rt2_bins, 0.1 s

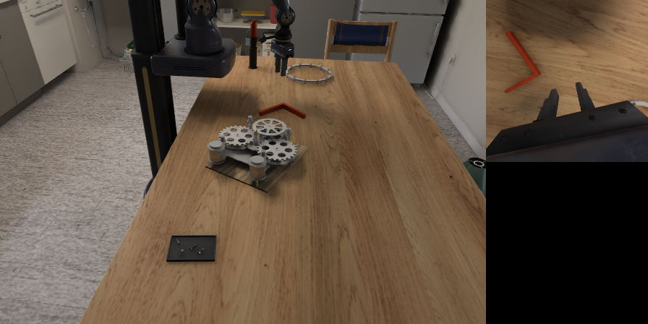R 371 54 883, -1 -1 -100, -54 84 -1, 36. Base. Camera 385 -1411 1439, -9 81 -57, 99 12 1

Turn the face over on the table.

0 134 145 126 128 128 123 172 128 128 128
